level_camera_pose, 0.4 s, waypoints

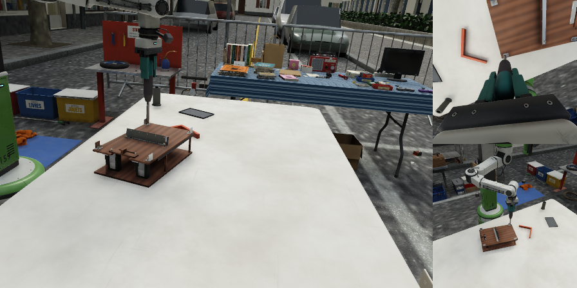R -222 242 1254, -1 100 0, -41 -1 -91, 32. Base. Camera 1266, 2 36 93, 100 -7 0
R444560564499600500459499409032 B500500500

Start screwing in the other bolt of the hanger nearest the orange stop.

R444561563499600500425500434000
